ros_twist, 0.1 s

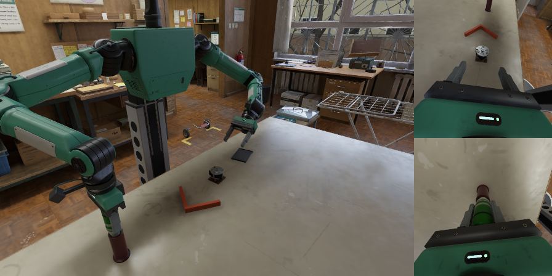R 517 -521 131, 0 0 -100, -100 -1 0, 37. L 467 76 128, 7 -84 -53, -100 -9 0, 78. Base. Camera 1014 -663 602, -62 64 -45, 72 69 -2

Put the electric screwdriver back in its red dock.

right_twist: {linear: {x: 0.000, y: -0.001, z: -0.005}, angular: {x: 0.04, y: -0.01, z: 0.02}}
right_gripper: {position: 0.054}
left_twist: {linear: {x: 0.000, y: 0.000, z: 0.000}, angular: {x: 0.00, y: 0.00, z: 0.00}}
left_gripper: {position: 0.078}
cmd_vel: {linear: {x: 0.000, y: 0.000}, angular: {z: 0.00}}
